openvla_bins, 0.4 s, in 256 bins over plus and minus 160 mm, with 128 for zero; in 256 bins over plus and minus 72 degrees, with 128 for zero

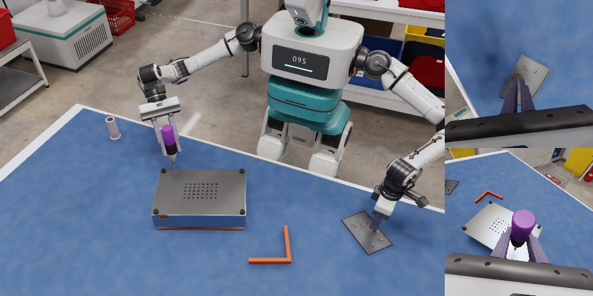R -165 9 1252, 27 96 1, -94 27 -21, 36. L 494 247 1247, 0 70 72, -54 60 -59, 8. Base. Camera 1111, -5 -71 -70

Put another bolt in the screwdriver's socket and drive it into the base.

128 128 131 128 128 128 1 128 128 128 128 128 128 18 128 128 128
